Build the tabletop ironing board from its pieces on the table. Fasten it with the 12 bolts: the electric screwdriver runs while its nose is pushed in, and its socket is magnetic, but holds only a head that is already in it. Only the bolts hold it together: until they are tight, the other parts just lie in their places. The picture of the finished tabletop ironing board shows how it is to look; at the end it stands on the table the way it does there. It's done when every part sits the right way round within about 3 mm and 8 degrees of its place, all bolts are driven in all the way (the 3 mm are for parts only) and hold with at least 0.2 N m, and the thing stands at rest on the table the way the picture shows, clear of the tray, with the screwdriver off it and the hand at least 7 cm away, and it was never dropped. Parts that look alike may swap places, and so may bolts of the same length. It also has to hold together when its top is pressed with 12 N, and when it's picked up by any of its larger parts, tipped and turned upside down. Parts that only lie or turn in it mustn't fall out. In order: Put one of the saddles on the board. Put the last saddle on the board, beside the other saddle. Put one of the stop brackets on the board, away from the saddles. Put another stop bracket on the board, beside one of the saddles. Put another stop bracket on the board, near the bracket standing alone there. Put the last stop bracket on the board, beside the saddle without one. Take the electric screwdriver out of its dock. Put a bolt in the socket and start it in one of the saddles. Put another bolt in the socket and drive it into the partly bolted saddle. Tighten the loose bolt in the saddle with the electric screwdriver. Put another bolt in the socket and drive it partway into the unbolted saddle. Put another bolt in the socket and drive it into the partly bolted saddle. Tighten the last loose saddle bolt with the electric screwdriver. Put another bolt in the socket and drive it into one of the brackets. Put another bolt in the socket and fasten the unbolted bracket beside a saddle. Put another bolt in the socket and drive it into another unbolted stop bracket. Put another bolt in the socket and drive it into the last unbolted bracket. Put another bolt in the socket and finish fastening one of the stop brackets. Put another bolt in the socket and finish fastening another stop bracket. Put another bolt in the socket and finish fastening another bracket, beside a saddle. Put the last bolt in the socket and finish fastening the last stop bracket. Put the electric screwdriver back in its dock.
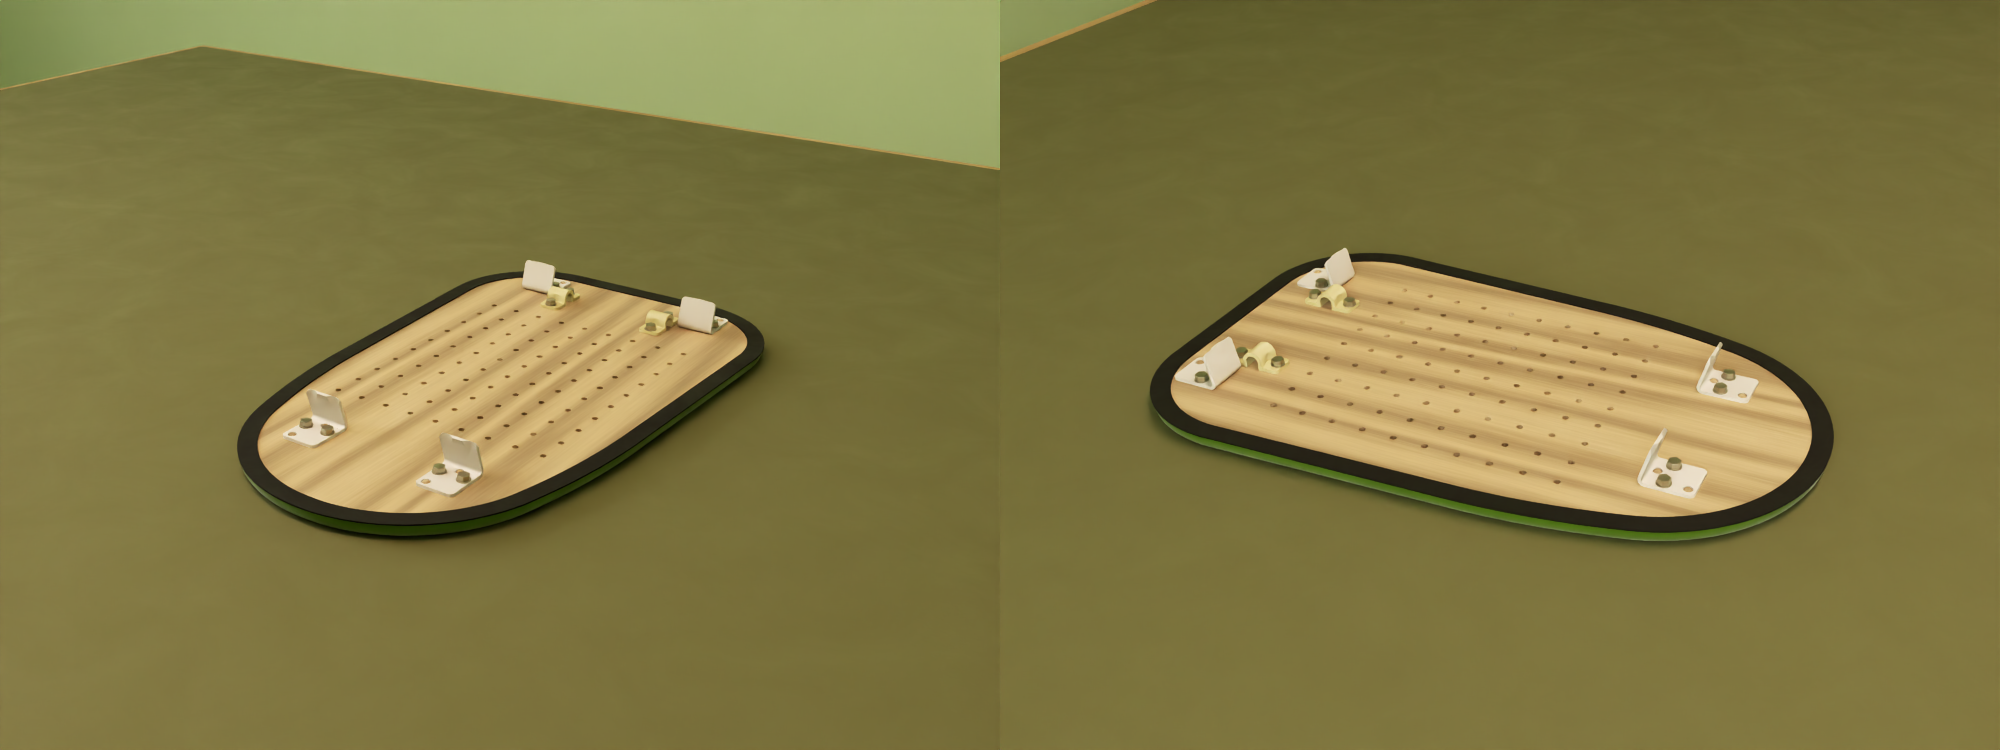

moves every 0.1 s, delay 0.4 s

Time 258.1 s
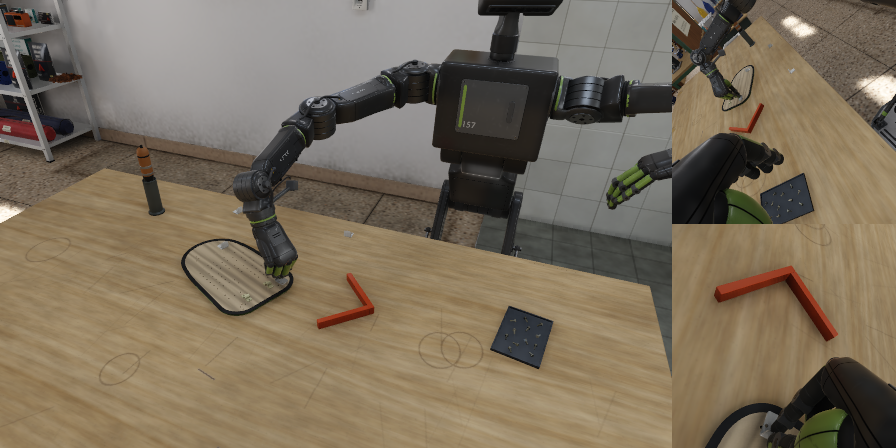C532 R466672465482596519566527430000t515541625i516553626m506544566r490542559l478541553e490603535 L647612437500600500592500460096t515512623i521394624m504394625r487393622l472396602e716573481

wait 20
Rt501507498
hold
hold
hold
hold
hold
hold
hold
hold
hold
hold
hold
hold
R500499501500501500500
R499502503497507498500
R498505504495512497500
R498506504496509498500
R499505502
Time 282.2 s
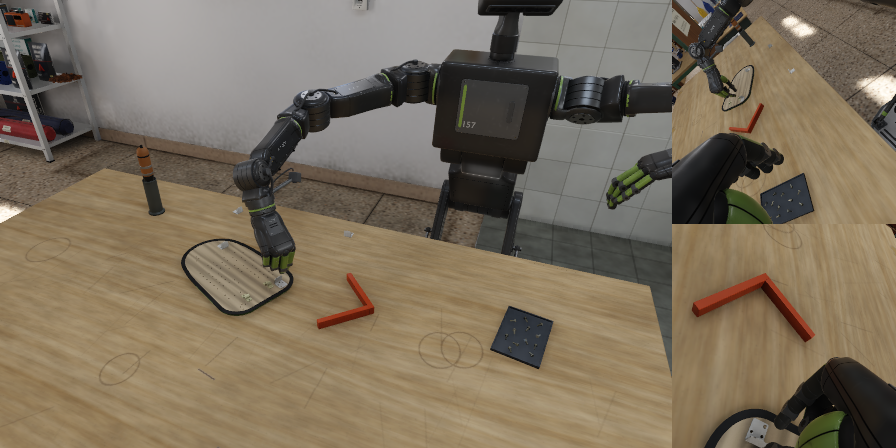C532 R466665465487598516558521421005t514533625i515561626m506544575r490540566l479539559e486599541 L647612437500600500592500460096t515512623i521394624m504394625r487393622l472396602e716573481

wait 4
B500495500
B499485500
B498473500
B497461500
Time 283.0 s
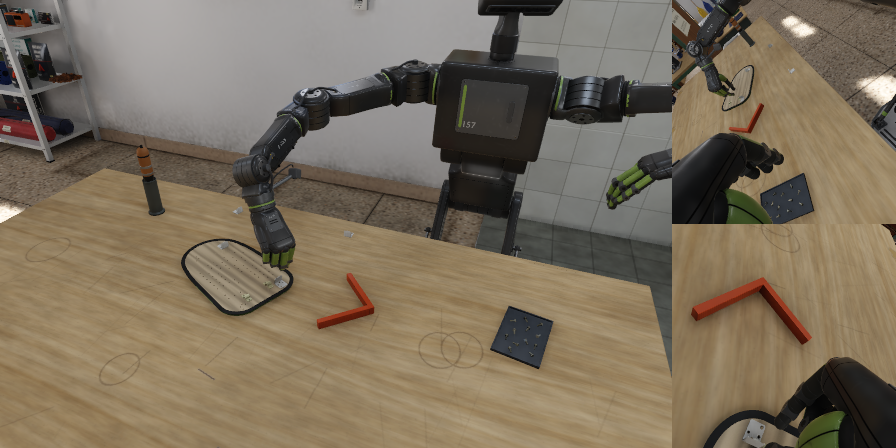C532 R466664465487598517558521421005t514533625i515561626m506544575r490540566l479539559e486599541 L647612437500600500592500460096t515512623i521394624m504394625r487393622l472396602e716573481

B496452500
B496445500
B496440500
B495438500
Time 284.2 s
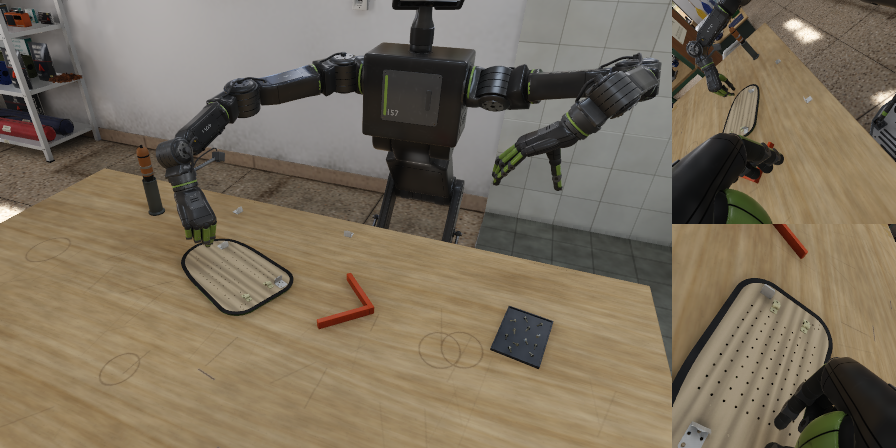C532 R415664492487598516558521421005t514533625i515561626m506544575r490540566l479539559e436599568 L596612465500600500592500460096t515512623i521394624m504394625r487393622l472396602e665573508

B513479500
B516472500
B514475499
B508486499
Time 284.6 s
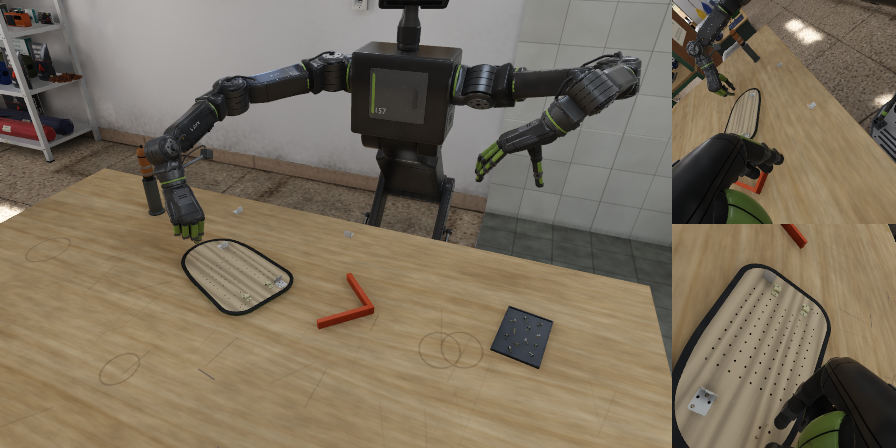C532 R411663494486598517558521421005t514533625i515561626m506544575r490540566l479539559e430599570 L592613466500600500592501460096t515512623i521394624m504394625r487393622l472396602e659573510

hold
hold
hold
hold
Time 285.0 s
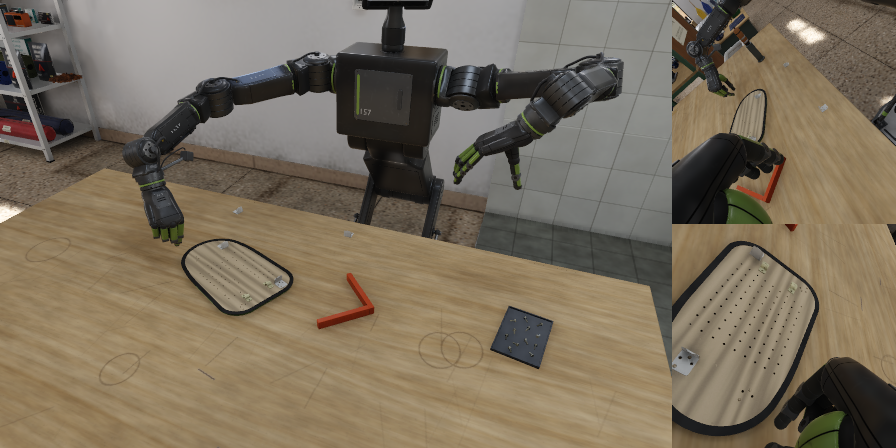C532 R396666493488598517558521421005t514533625i515561626m506544575r490540566l479539559e418599569 L577612465501600500592499460096t515512623i521394624m504394625r487393622l472396602e648573508

hold
hold
hold
hold
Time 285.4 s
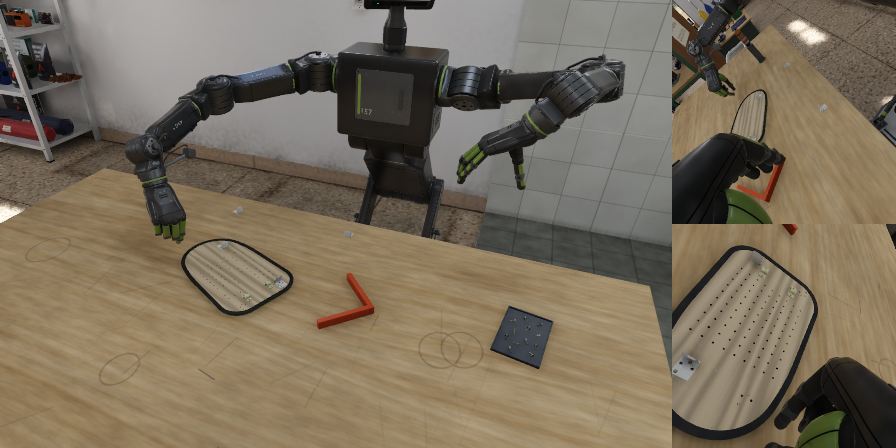C532 R400663493486598516558521421005t514533625i515561626m506544575r490540566l479539559e419599569 L581612465499600500592501460096t515512623i521394624m504394625r487393622l472396602e648573508

hold
hold
hold
hold
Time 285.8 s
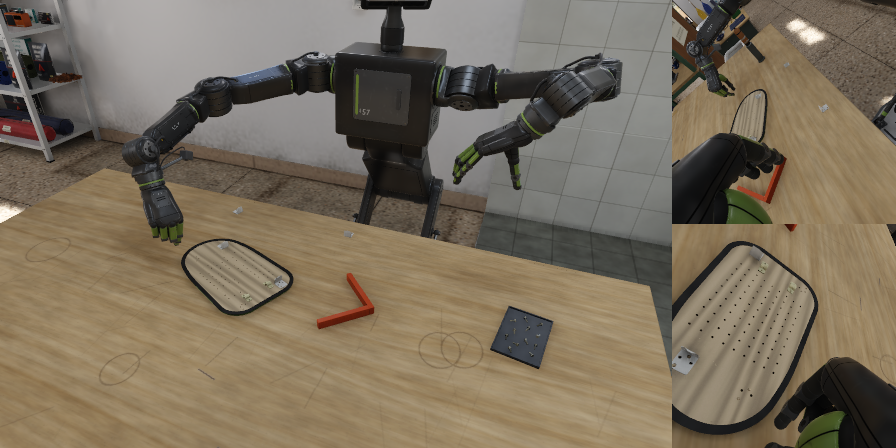C532 R399664493487598517558521421005t514533625i515561626m506544575r490540566l479539559e419599569 L580612465500600500592500460096t515512623i521394624m504394625r487393622l472396602e648573508

hold
hold
hold
hold
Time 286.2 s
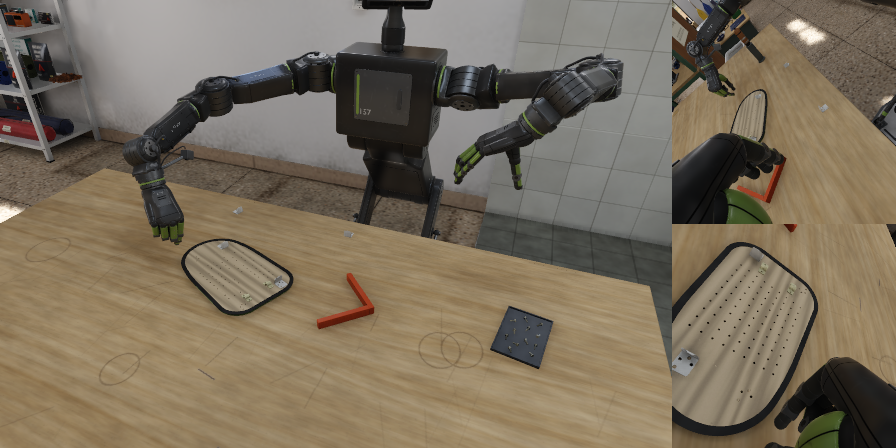C532 R399664493487598517558521421005t514533625i515561626m506544575r490540566l479539559e419599569 L580612465500600500592500460096t515512623i521394624m504394625r487393622l472396602e648573508

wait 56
R501499502500498500500
R503500507500492501500
R505501512500484503500
R508502518501474505500
R511502522501466506500
R512502525501462506500
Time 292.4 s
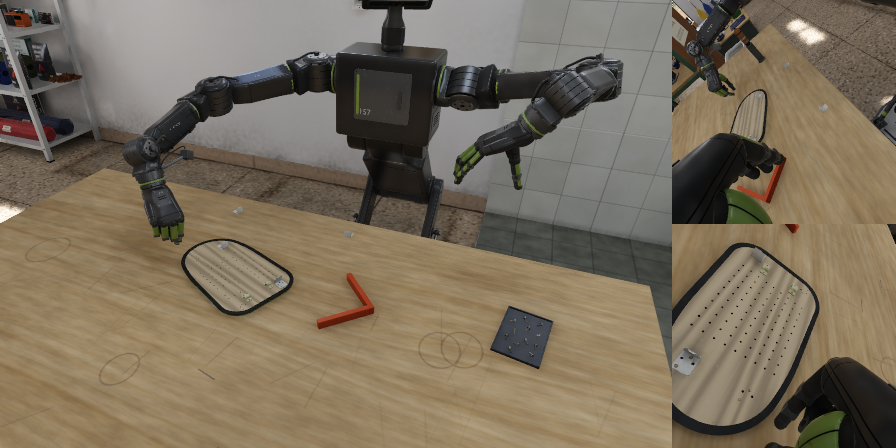C532 R399664494485598516561522424005t514533625i515561626m506544575r490540566l479539559e419599570 L580612465500600500592500460096t515512623i521394624m504394625r487393622l472396602e648573508

R513502526501461505500
R513502526500460505500
R512502526499459504500
R511502527499459504500
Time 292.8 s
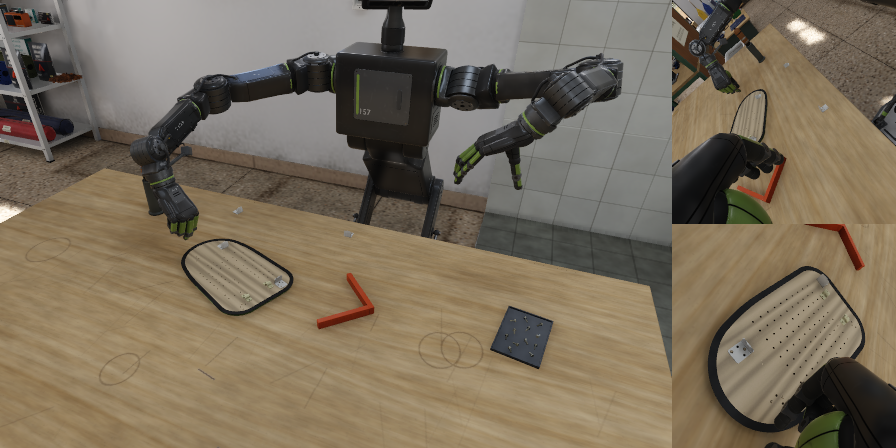C532 R403665502471596507587529460005t514533625i515561626m506544575r490540566l479539559e416598575 L580612465500600500592500460096t515512623i521394624m504394625r487393622l472396602e648573508

R511501528499460503500i500499500
R510500528499460503500
R510500527499459503500
R509501527499459503500e496495519
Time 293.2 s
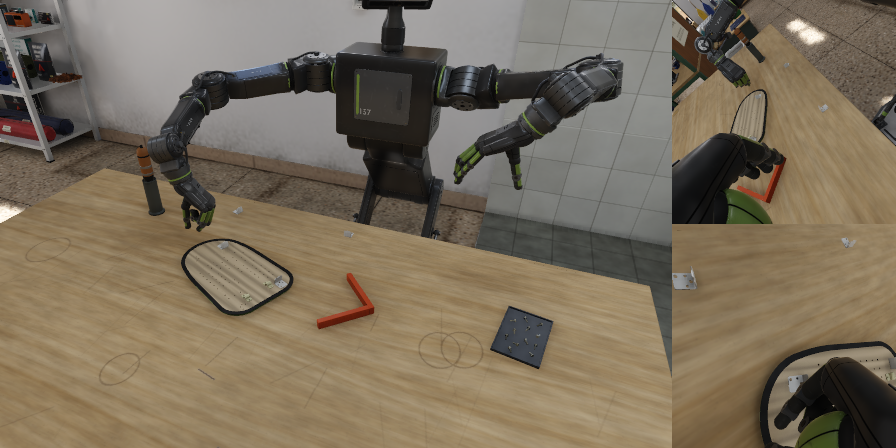C532 R409667512466593486592536516005t514533625i515561626m506544575r490540566l479539559e414598583 L580612465500600500592500460096t515512623i521394624m504394625r487393622l472396602e648573508

R509501526499460502500
R510499525500460502500
R511499526501459503500
R510497526501459503500
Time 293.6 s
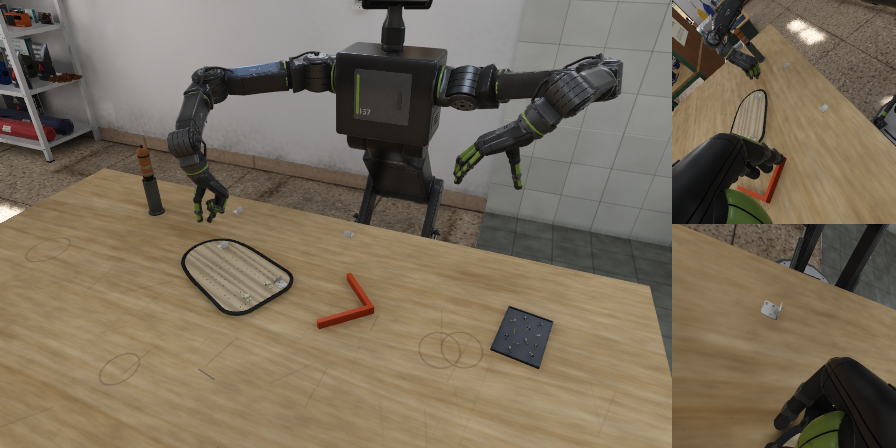C532 R414667523477591466565540564004t515533625i515560626m506544575r490540566l479539559e412596592 L580612465500600500592500460096t515512623i521394624m504394625r487393622l472396602e648572508

R510497525502460503500
R510496525503460503500
R511496525504459503500
R511497525505459504500
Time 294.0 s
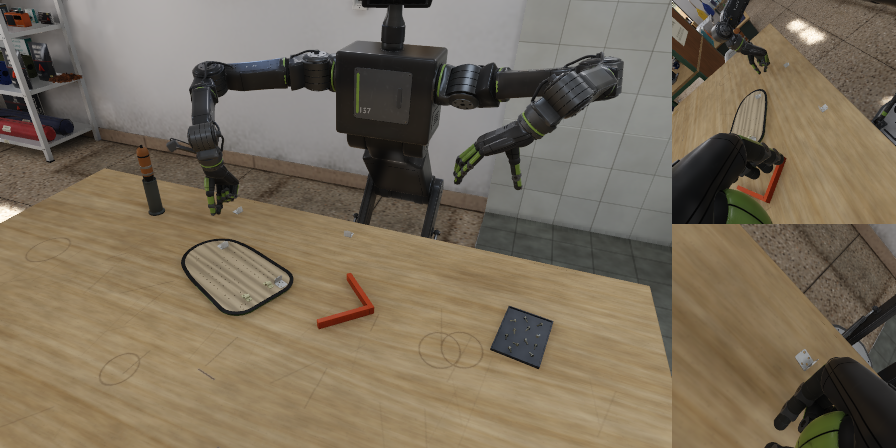C532 R419667533497591458515542590004t515533625i515560626m506544575r490540566l479539559e411595601 L580612465500600500592500460096t515512623i521394624m504394625r487393622l472396602e648572508

R510498525506460505500
R509500524506463505500
R508504520506467504500
R505511512504480502500
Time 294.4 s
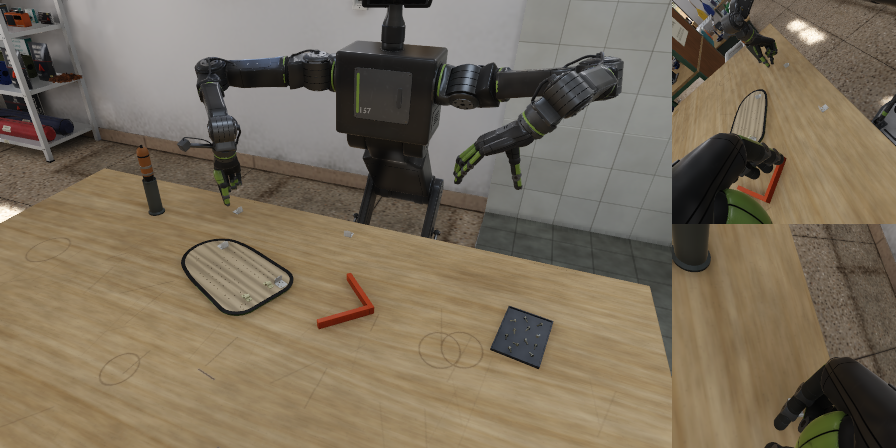C532 R424666544516593467458536583004t515533625i515560626m506544575r490540566l479539559e411594609 L580612465500600500592500460096t515512623i521394624m504394625r487393622l472396602e648572508

R501516505502492501500
R500511501
hold
hold
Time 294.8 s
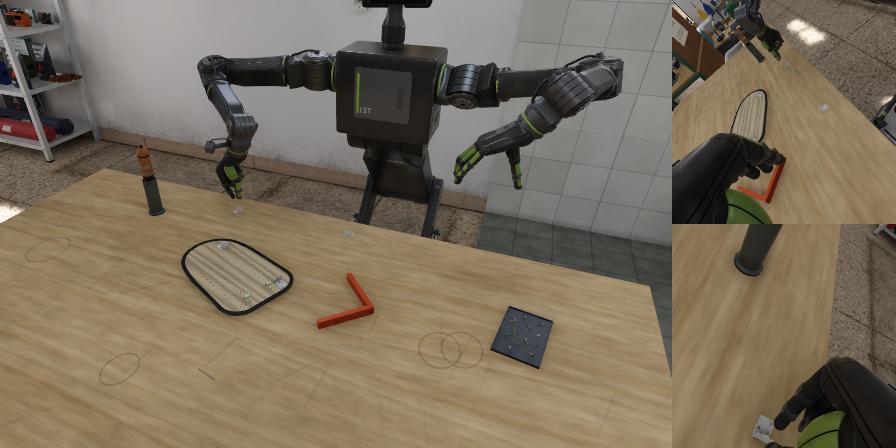C532 R428668553522596483423527558004t515533625i515560626m506544575r490540566l479539559e411595614 L580612465500600500592500460096t515512623i521394624m504394625r487393622l472396602e648572508

hold
hold
hold
hold
hold
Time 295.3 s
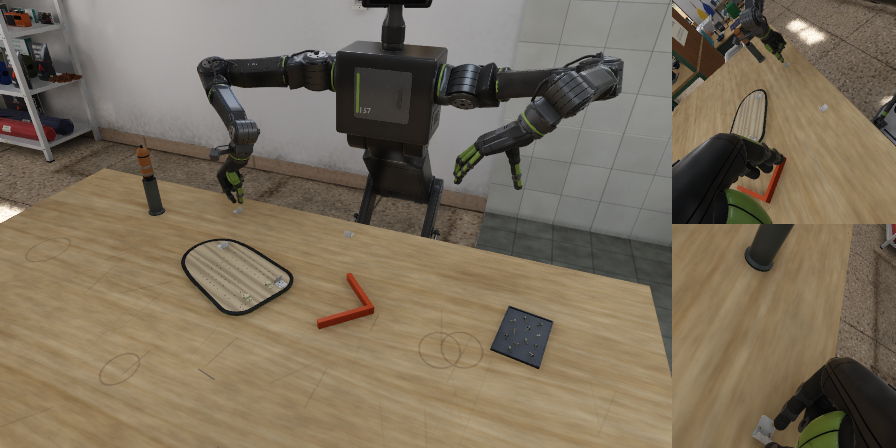C532 R428671553522596484422527557004t515533625i515560626m506544575r490540566l479539559e411596613 L580612465500600500592500460096t515512623i521394624m504394625r487393622l472396602e648572508

hold
hold
hold
R500500501
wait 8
R500500501
R500505501
R500510502500501500500e499499496
R501511501
R502508499
R503506499
R502504499
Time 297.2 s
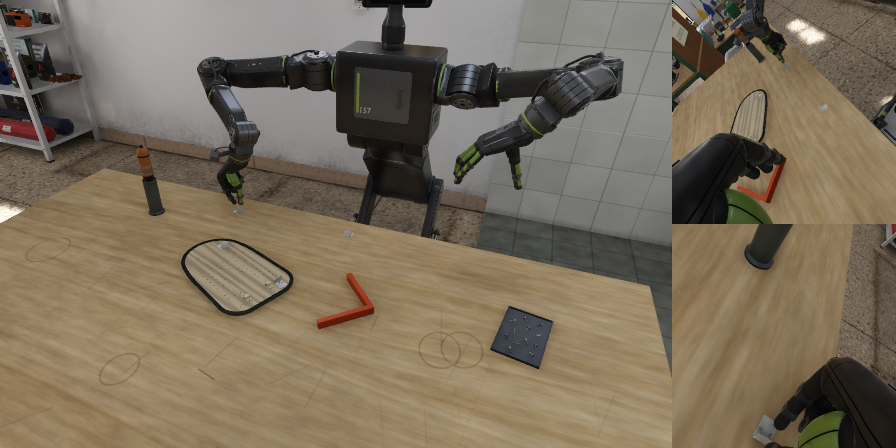C532 R428674553522596485423527558004t515533625i515560626m506544575r490540566l479539559e411596612 L580612465500600500592500460096t515512623i521394624m504394625r487393622l472396602e648573508

hold
R500500501
Rt500504500i500497500
Rt501507500i501494500
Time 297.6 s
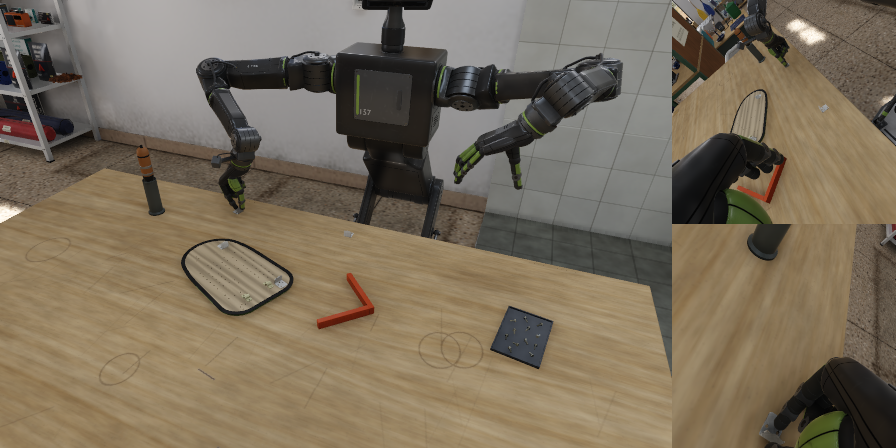C532 R429677552522596484423527558004t515533625i515560626m506544575r490540566l479539559e411596610 L580612465500600500592500460096t515512623i521394624m504394625r487393622l472396602e648573508

Ri501493500
Rt500507499i501493499
Ri501494498m500500499
Rt500508497i501492497m500500497r500500497l500501498
Ri501493498l500500497
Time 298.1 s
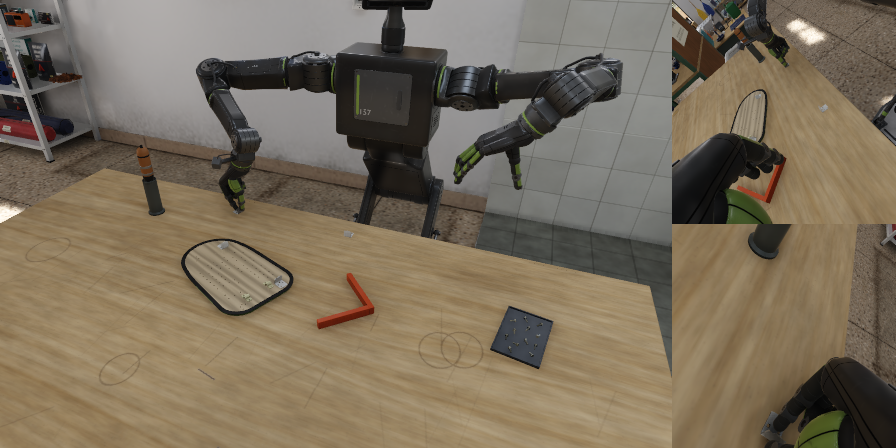C532 R429677553522596484423527558000t515537625i516556626m506544575r490540566l479539559e411596610 L580612465500600500592500460096t515512623i521394624m504394625r487393622l472396602e648573508

Rm500500497r500500497
Rt501506498m500500497r500500497l500500498
Rm500500497l500501498
Rm500500497r500501498
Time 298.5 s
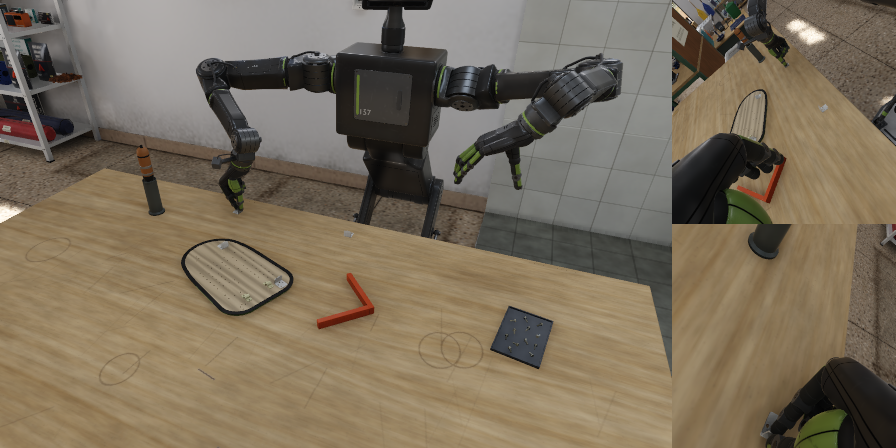C532 R429677553522596484423527558000t515540624i516553626m506544573r490540564l479539558e411596610 L580612465500600500592500460096t515512623i521394624m504394625r487393622l472396602e648573508

Rm500500497r500501498l500501498
hold
Rr500501499
Rr500501499
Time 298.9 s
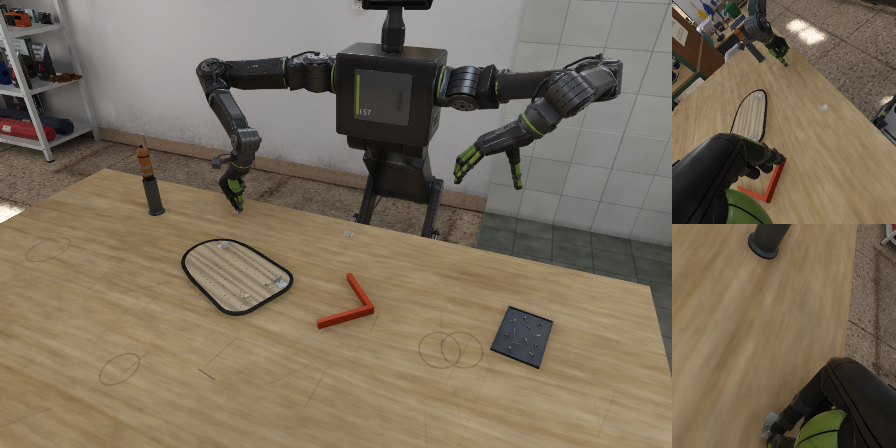C532 R429677553522596484423527558000t515540624i516553626m506544569r490540561l479540555e411596610 L580612465500600500592500460096t515512623i521394624m504394625r487393622l472396602e648573508

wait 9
R500498501
R501493501
R501485500t502506499
R499475497
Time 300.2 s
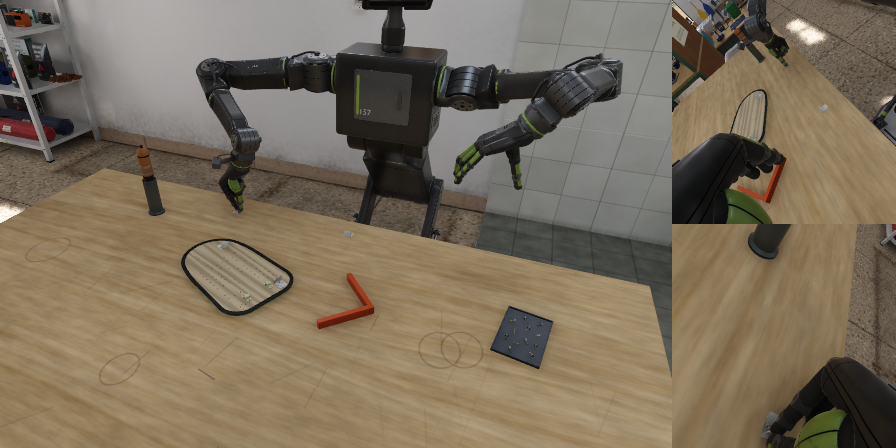C532 R429677553522596484423527558000t515540624i516553626m506544566r490542559l479541553e411596610 L580612465500600500592500460096t515512623i521394624m504394625r487393622l472396602e648573508

R497469492t502507498
R494475476500502500500
R491486460500504500500
R490495452500504500500
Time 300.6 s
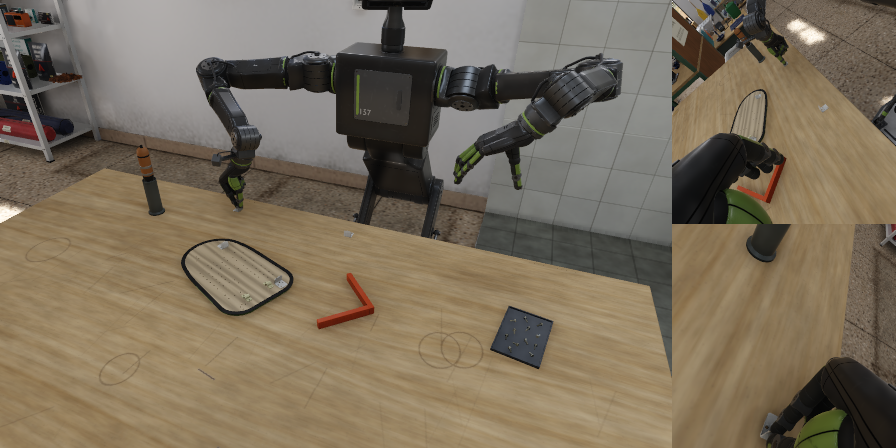C532 R429673552522596484423527558000t515540625i516552626m506544566r490542559l479541553e411595611 L580612465500600500592500460096t515512623i521394624m504394625r487393622l472396602e648573508

R490500452500504500500
R489501452499504500500e507499456
R489500451499504500500
R489499452499504501500
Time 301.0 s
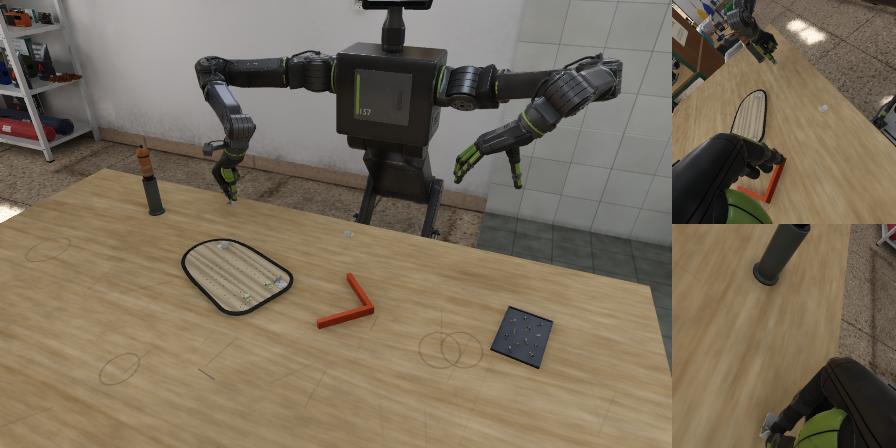C532 R425664540521596483425527561000t516540625i516553626m506544566r490542559l479541553e411594599 L580612465500600500592500460096t515512623i521394624m504394625r487393622l472396602e648573508

R489500454500504501500
R489500454499504500500
R489501455499504500500
R489504457499504501500
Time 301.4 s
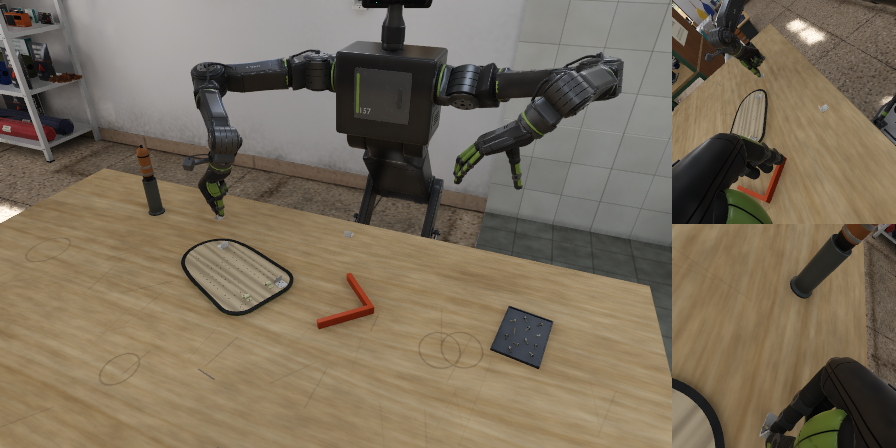C532 R420664518521596482429527565000t516540625i516553626m506544566r490542559l479541553e414594580 L580612465500600500592500460096t515512623i521394624m504394625r487393622l472396602e648572508

R491508463499503501500
R494514479
R496516493
R497511501
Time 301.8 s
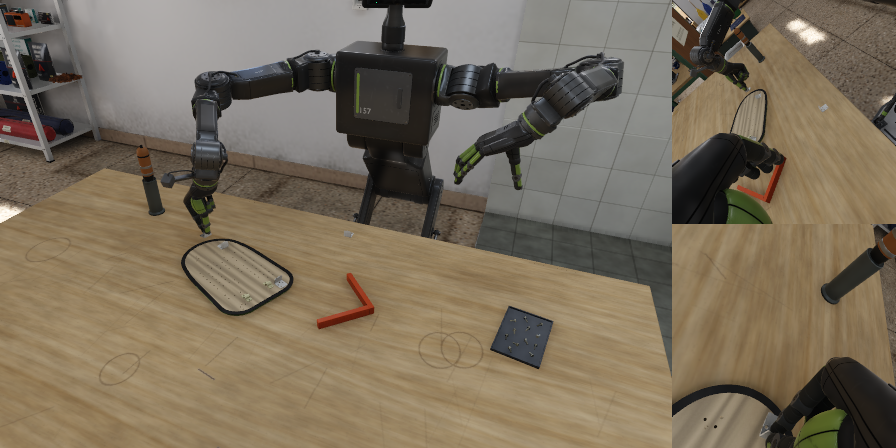C532 R415665499520596481433527569000t516540625i516553626m506544566r490542559l479541553e423596562 L580612465500600500592500460096t515512623i521394624m504394625r487393622l472396602e648572508

R499504502
hold
hold
hold
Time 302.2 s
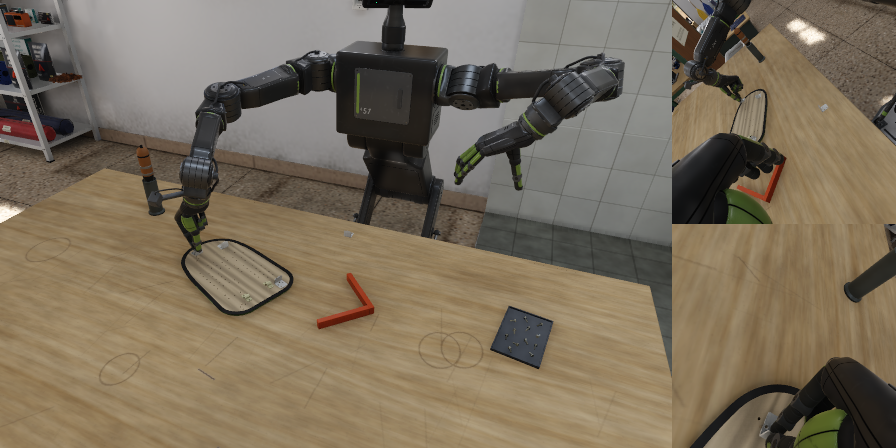C532 R412671490519596481435527571000t516540625i516553626m506544566r490542559l479541553e427600556 L580612465500600500592500460096t515512623i521394624m504394625r487393622l472396602e648572508

hold
hold
hold
hold
hold
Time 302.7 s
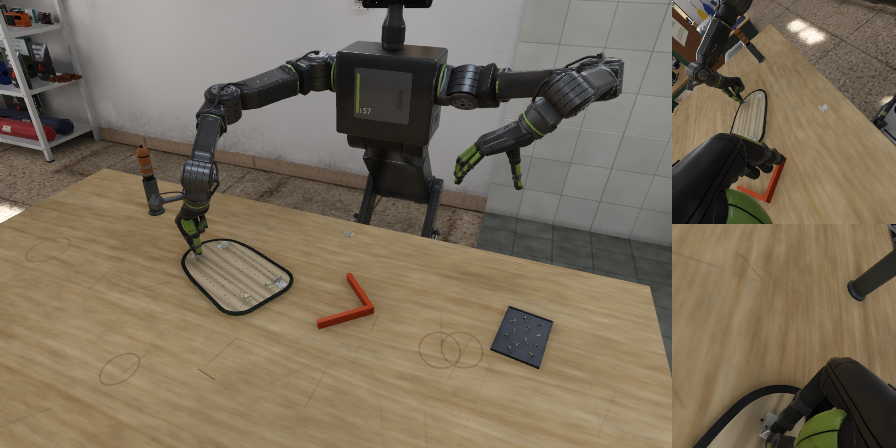C532 R412672490519596480434527570000t516540625i516552626m506544566r490542559l479541553e427600556 L580612465500600500592500460096t515512623i521394624m504394625r487393622l472396602e648572508

hold
hold
hold
hold
hold
Rt501506498
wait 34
R499500501502503502500
R498504501506508505500
R499506500507508505500
R500505500504505503500
R499503501
R499502502500500501500
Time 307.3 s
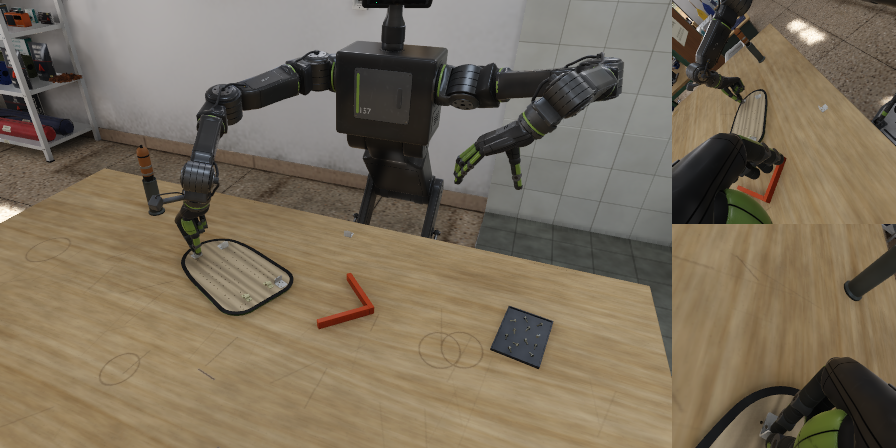C532 R412673491515598483438522575000t516540625i516552626m506544566r490542559l479541553e430601553 L580612465500600500592500460096t515512623i521394624m504394625r487393622l472396602e648572508

R499501501
hold
hold
R501499501
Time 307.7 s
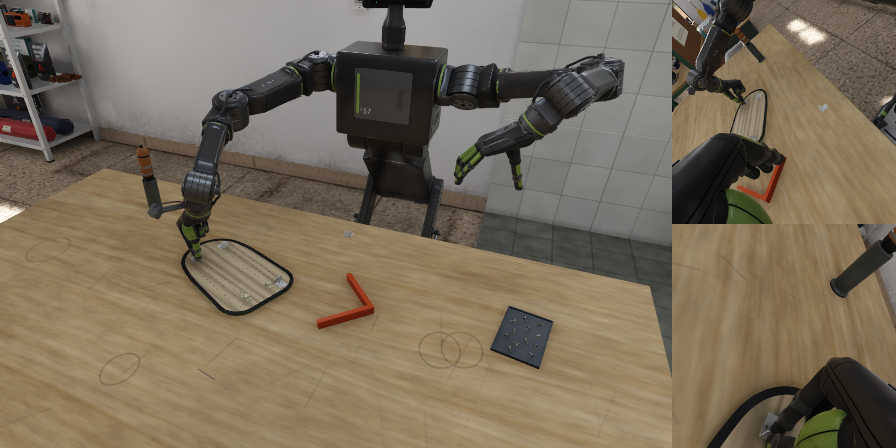C532 R411675490511598487440517578000t516540625i516552626m506544566r490542559l479541553e433602550 L580612465500600500592500460096t515512623i521394624m504394625r487393622l472396602e648572508

hold
R499499502
R499500502
hold
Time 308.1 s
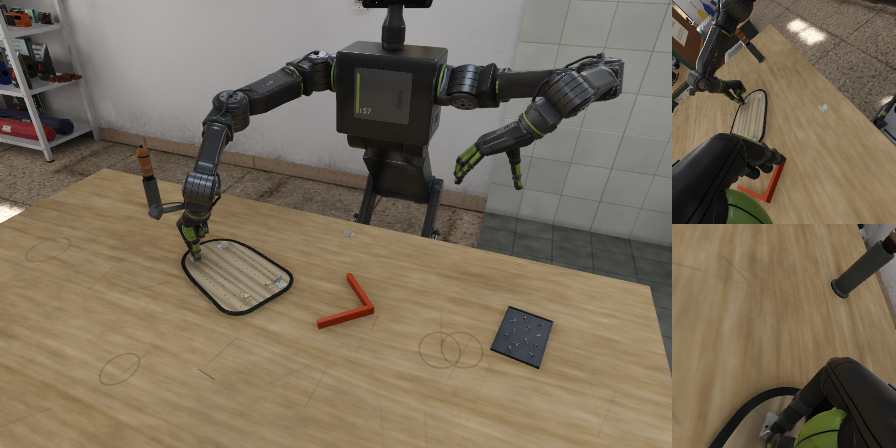C532 R411675490511599487440517578000t516540625i516552626m506544566r490542559l479541553e433602549 L580612465500600500592500460096t515512623i521394624m504394625r487393622l472396602e648572508

hold
hold
hold
hold
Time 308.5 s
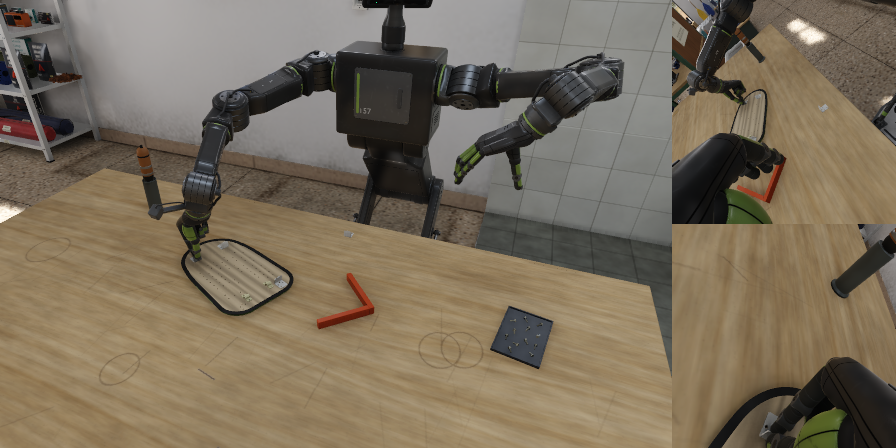C532 R411675490511598487440517578000t516540625i516552626m506544566r490542559l479541553e433602549 L580612465500600500592500460096t515512623i521394624m504394625r487393622l472396602e648572508

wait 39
Rt500506498
hold
hold
hold
hold
hold
hold
Rt501504499i501496499
Rt500501500i500499500
Rt500498500i500502500
Rt500496500i499504500
Rt500496500i499508501
Ri499508501
R500499501t500499500i499508501m500500501r500500501l500500501
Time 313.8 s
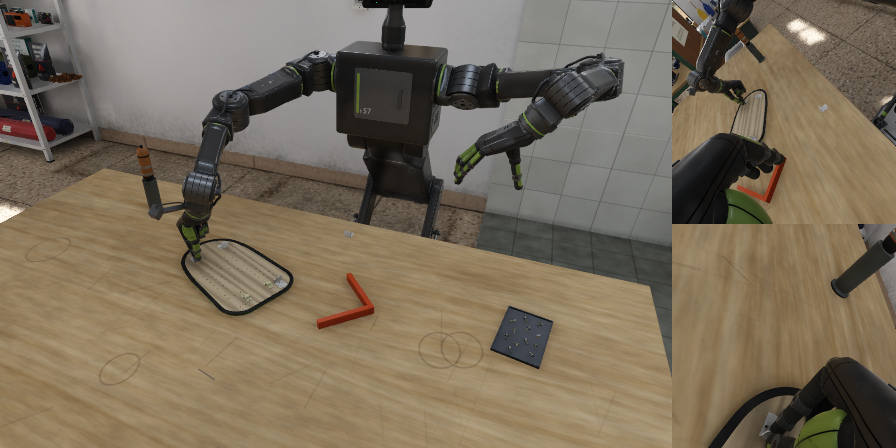C532 R411675490511598487440517578000t515539625i517552626m506544566r490542559l479541553e433602549 L580612465500600500592500460096t515512623i521394624m504394625r487393622l472396602e648572508

Rt500501499i499506500m500500504r500498503l500499502
Ri499505500m500500506r500498503l500499504
Rt500501500m500500505r500498503l500499504
Ri500504500m500500504r500500502l500499504
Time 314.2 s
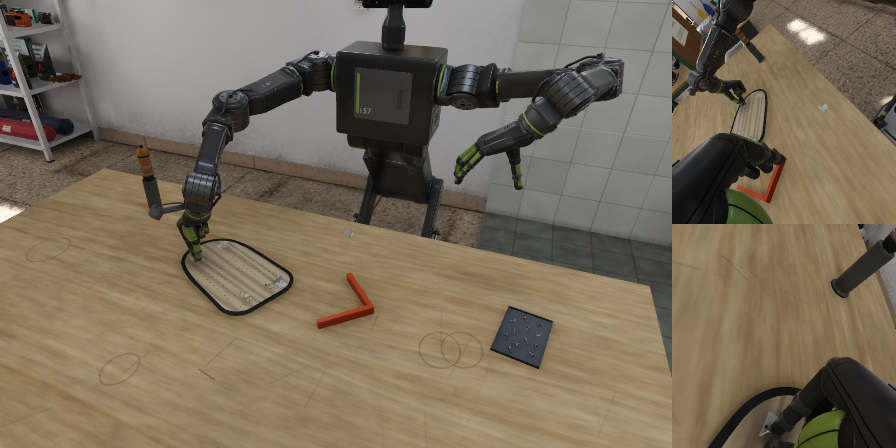C532 R411675490511598487440517578000t515535625i516555626m506544566r490542559l479541553e433602549 L580612465500600500592500460096t515512623i521394624m504394625r487393622l472396602e648572508

R500499501i500504500r500500502l500500502
Ri500504500r500500502
Ri499505500r500500502
Ri499505500
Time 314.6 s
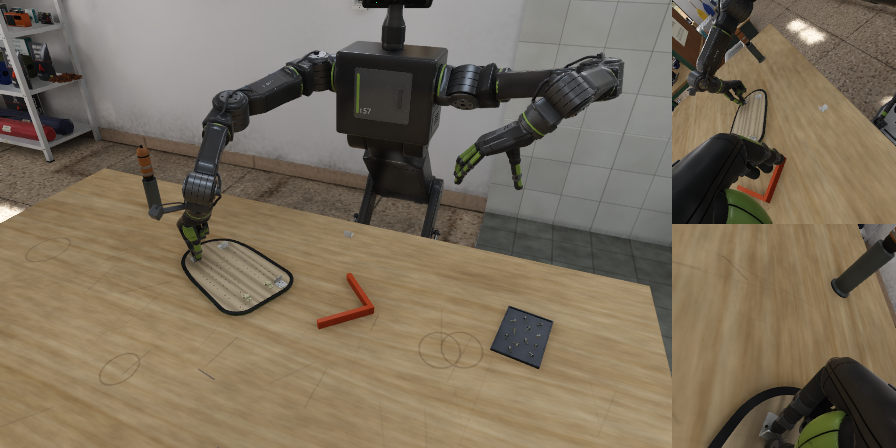C532 R411675490511598487440517578000t515536624i516555627m506544572r490540563l478539558e433602549 L580612465500600500592500460096t515512623i521394624m504394625r487393622l472396602e648572508

Ri499505500
Ri500505500
Ri500505500r500500501
Ri500505500
Ri499505500
Ri499504500
Ri499504500
Ri499505500
Ri500505500
Ri500505500
Ri500505500
Ri499505500
Ri499505500
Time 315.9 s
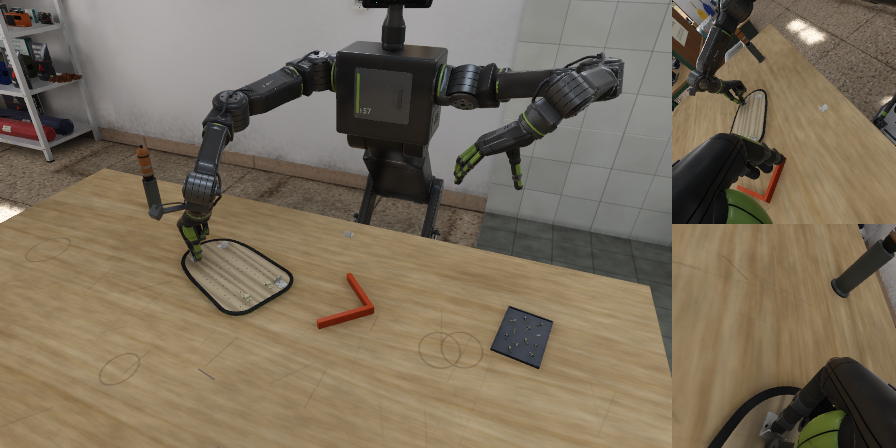C532 R411675490511598487440517578000t515536625i516555626m506544574r490540566l478539559e433602549 L580612465500600500592500460096t515512623i521394624m504394625r487393622l472396602e648572508

Ri499505500
Ri499505500
Ri500505500
Ri500504500
hold
Ri499504500
Ri499505500
Ri499505500
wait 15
R499498501
R499497501
R500496501
hold
hold
hold
hold
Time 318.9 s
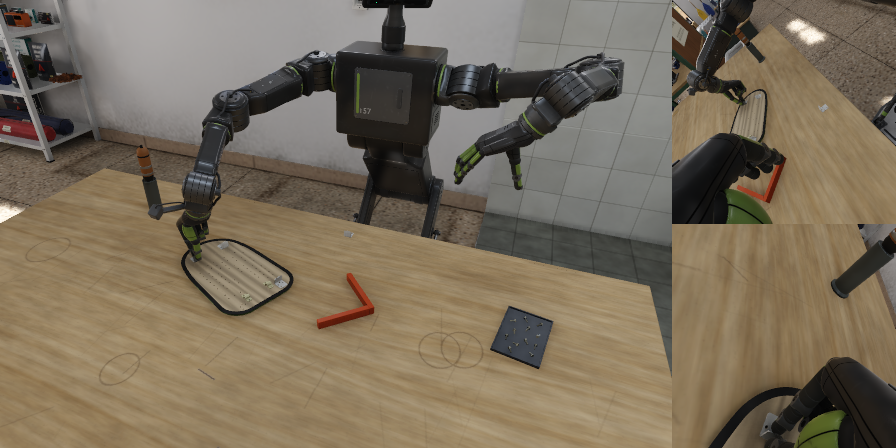C532 R411675490511598487440517578000t515536625i516555626m506544574r490540566l478539559e433602549 L580612465500600500592500460096t515512623i521394624m504394625r487393622l472396602e648572508

hold
hold
hold
hold
hold
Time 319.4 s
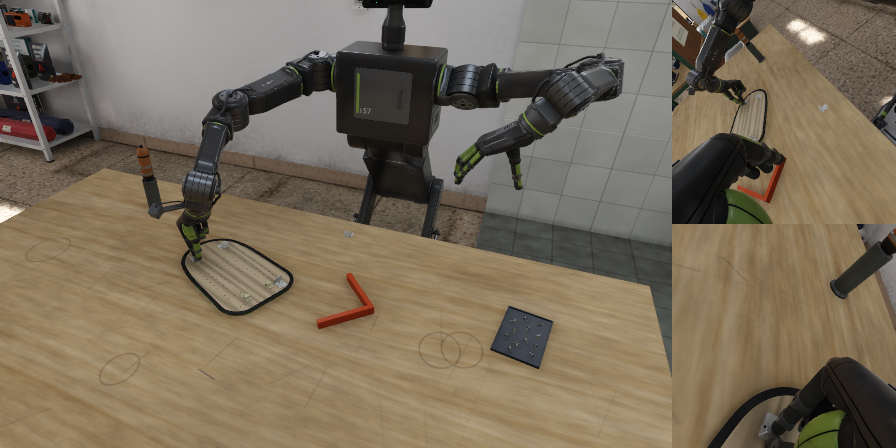C532 R411674490511598487440517578000t515536625i516555626m506544574r490540566l478539559e433602549 L580612465500600500592500460096t515512623i521394624m504394625r487393622l472396602e648572508

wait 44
R499497502
R498495503
R497491503t500496500i500506499
R497487504
R501482505500501499500i499506499
R509476507500503498500i499503500
R521477510500507497500
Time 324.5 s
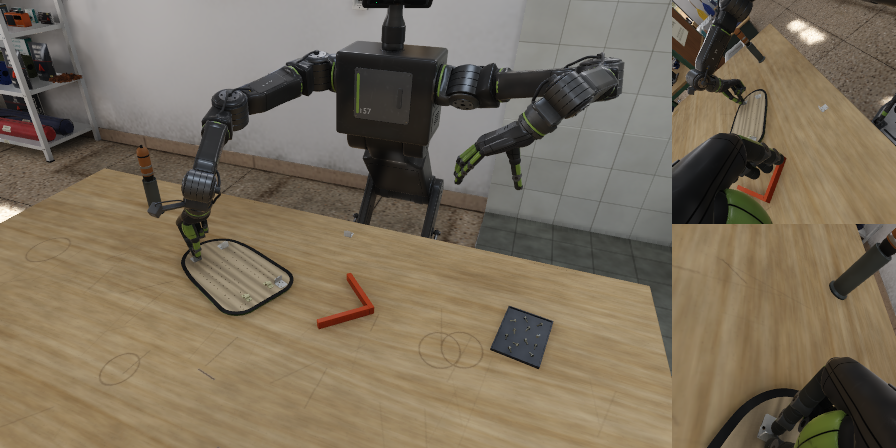C532 R411673491511599487440517578000t515536625i516555627m506544574r490540566l478539559e432601550 L580612465500600500592500460096t515512623i521394624m504394625r487393622l472396602e648572508

R536487514500511496500
R545496517499513495500
R547500518499513495500
R547500517500514494500e496502505
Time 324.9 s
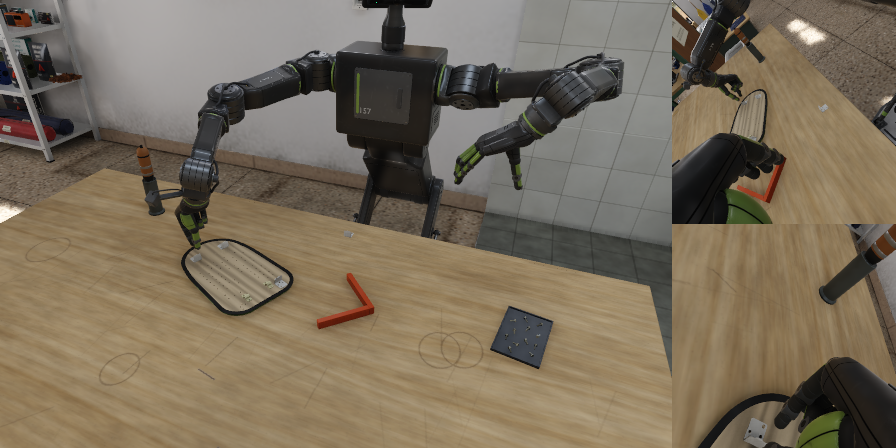C532 R413665493512598486443518580005t515533625i515561626m506544574r490540566l478539559e429596554 L580612465500600500592500460096t515512623i521394624m504394625r487393622l472396602e648572508

R549499517500514494500
R550499517500514494500
R550499516500514494500
R550501516500514494500
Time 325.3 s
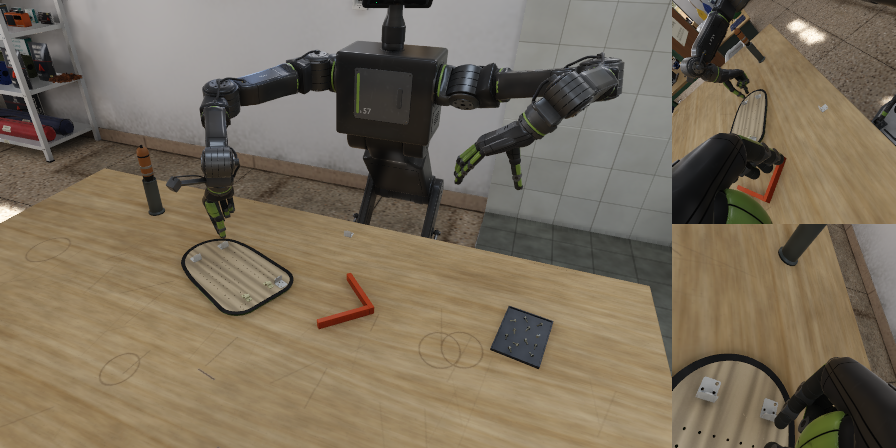C532 R432663498515597482460523589005t515533625i515561626m506544574r490540566l478539559e426597558 L580612465500600500592500460096t515512623i521394624m504394625r487393622l472396602e648572508

R550501515499514494500
R550501515499514494500
R550501516500514493500
R550502516500514493500
